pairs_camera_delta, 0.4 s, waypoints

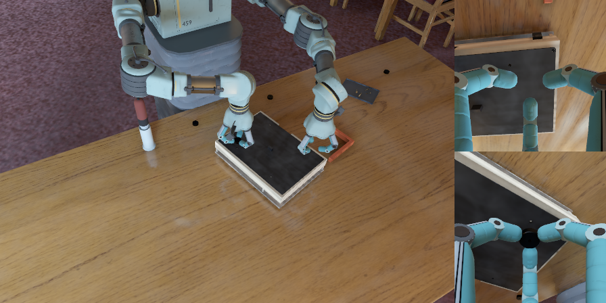R 34 -34 1197, -1 64 77, -68 -57 47, 21, tips 0 -19 132, 16 9 132, -16 9 132. L 278 -12 1169, -1 64 77, 92 31 -24, 34, tips 0 25 132, 22 -13 132, -22 -12 133. Base. Camera 1002, 1 -64 -77

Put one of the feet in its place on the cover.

R: position x=-2 y=+10 z=+13 rotation rx=+0.1 ry=-0.1 rz=+0.5 grip=-2 thumb thumb_x=+0 thumb_y=+1 thumb_z=-1 index index_x=-1 index_y=+0 index_z=-1 middle middle_x=+1 middle_y=+0 middle_z=-1 | L: position x=+0 y=+0 z=-1 rotation rx=-0.3 ry=+0.0 rz=+0.0 grip=+1 thumb thumb_x=+0 thumb_y=+0 thumb_z=+0 index index_x=+1 index_y=+0 index_z=+0 middle middle_x=-1 middle_y=+0 middle_z=-1 | base forward=+0 left=-1 turn_left=+0.0
